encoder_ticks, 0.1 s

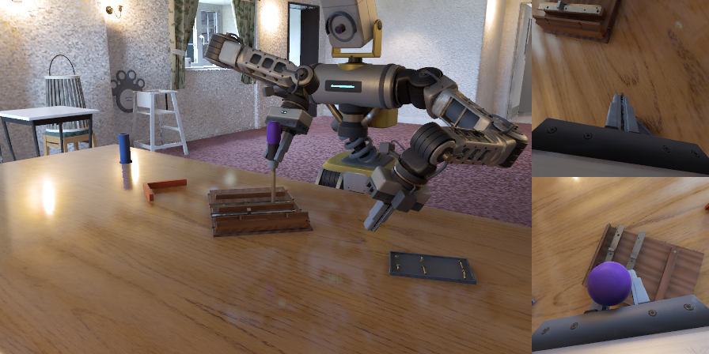R joints 111 13 -104 112 76 -84 111, 433 -11 913, 51 -10 -86, -19 -98 0, 29. L joints 53 52 -45 80 95 -90 68, 489 280 818, 0 -51 -86, -75 57 -33, 2. Torso joints 311. Base. Camera 1312 636 1151, -77 -59 -26, -61 79 0
3307,2196,862,3317,2910,1090,3309,29,2646,2645,1542,2957,3132,1022,2816,2,311,0,0,2048

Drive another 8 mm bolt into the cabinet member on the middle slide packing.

3303,2196,858,3316,2907,1094,3311,0,2551,2655,1599,3028,3251,1095,2951,0,311,0,0,2048
